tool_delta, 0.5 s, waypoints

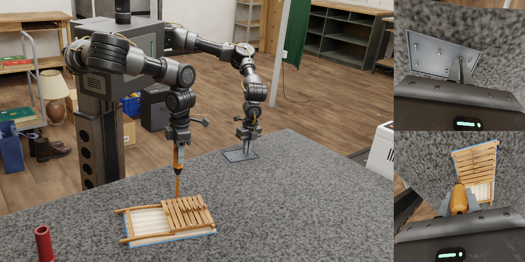R -30 625 1059, 0 100 0, 30 0 -95, 31. L 271 814 1466, 0 100 0, 90 0 44, 6. Base. Camera 829, 2 44 90, 100 -5 0

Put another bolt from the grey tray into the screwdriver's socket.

R500502498500500500469 L500500500500500500502 B500500500
